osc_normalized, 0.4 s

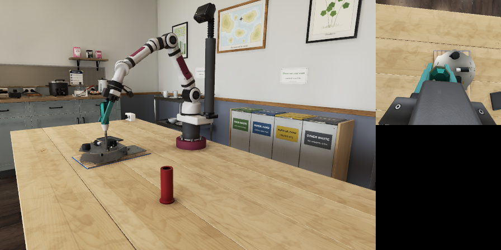R 484 -7 198, 41 0 -91, 0 -100 -1, 31. Camera 809 1027 377, -60 -78 -19, -80 61 1

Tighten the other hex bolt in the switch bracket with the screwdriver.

[0.013, 0.002, 0.070, -0.008, 0.010, -0.001, 1.00]
